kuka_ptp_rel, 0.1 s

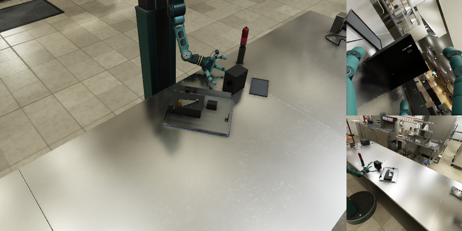R joints 15 -11 48 115 -54 -81, 412 31 71, 100 -2 8, -5 -87 49, 148, tips 0 -84 152, 72 42 153, -72 42 153. Torso joints 782. Base. Camera 1154 -1002 932, -54 48 -69, 67 74 0

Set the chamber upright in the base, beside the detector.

PTP_REL {A1 -1.31, A2 1.82, A3 -2.23, A4 1.59, A5 0.51, A6 -0.91}
